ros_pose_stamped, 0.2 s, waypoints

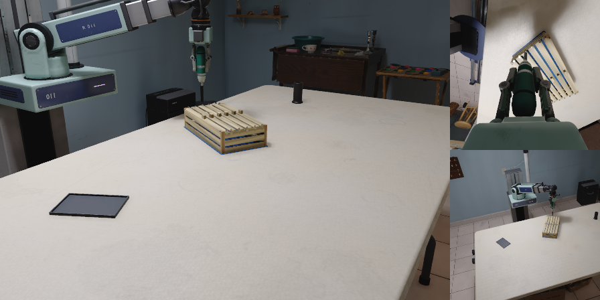R 498 300 209, -2 0 -100, 90 43 -2, 30. Base. Camera 1405 -873 449, -53 77 -35, 82 57 -1
pose: {position: {x: 0.4982, y: 0.2997, z: 0.2094}, orientation: {x: -0.536, y: -0.844, z: 0.005, w: 0.007}}
gripper: {position: 0.0300}
base: {forward: 0.0000, left: 0.0000, turn_left: 0.000}

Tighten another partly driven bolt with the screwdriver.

pose: {position: {x: 0.4988, y: 0.2989, z: 0.2064}, orientation: {x: -0.536, y: -0.844, z: 0.001, w: 0.012}}
gripper: {position: 0.0004}
